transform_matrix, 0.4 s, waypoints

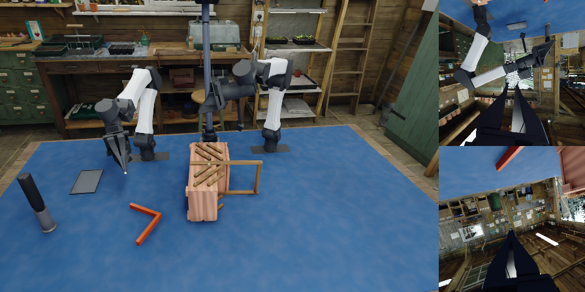R 402 -326 198, 93 26 -26, -26 96 5, 1. L 277 -59 334, -23 -93 -30, 92 -31 25, 15. Camera 1113 -134 744, -82 14 -55, 15 99 2
right matrix: -0.262 -0.259 0.930 0.402 -0.016 0.964 0.264 -0.326 -0.965 0.054 -0.256 0.198; gripper: 0.001
left matrix: 0.325 0.917 -0.232 0.277 0.213 -0.310 -0.927 -0.059 -0.922 0.251 -0.296 0.334; gripper: 0.015

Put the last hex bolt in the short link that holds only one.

right matrix: -0.052 -0.597 0.800 0.384 -0.069 0.802 0.594 -0.223 -0.996 -0.024 -0.083 0.249; gripper: 0.000
left matrix: 0.325 0.917 -0.229 0.278 0.213 -0.307 -0.928 -0.060 -0.921 0.253 -0.295 0.335
